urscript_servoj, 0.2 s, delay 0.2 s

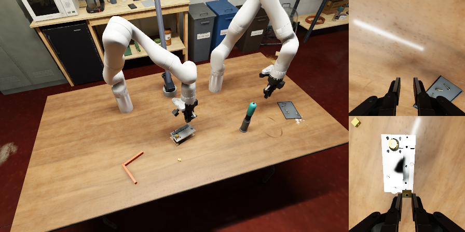R joints 24 39 -38 96 28 56 -142, 372 17 130, -1 -1 -100, -94 -34 2, 16. L joints -37 23 5 120 -4 37 23, 329 557 115, 0 -1 -100, -35 94 -1, 23. Camera 1001 -186 923, -64 13 -76, 26 96 -5
servoj([0.4182, 0.6812, -0.6664, 1.6712, 0.4844, 0.9713, -2.4821]) # right
rq_move(206) # right
servoj([-0.6458, 0.3949, 0.0806, 2.0991, -0.0616, 0.6545, 0.4083]) # left
rq_move(186) # left

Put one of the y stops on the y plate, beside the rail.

servoj([0.4757, 0.7396, -0.6355, 1.6686, 0.5243, 0.9080, -2.5678]) # right
rq_move(254) # right
servoj([-0.7360, 0.5697, 0.0311, 1.8622, -0.0281, 0.7102, 0.6225]) # left
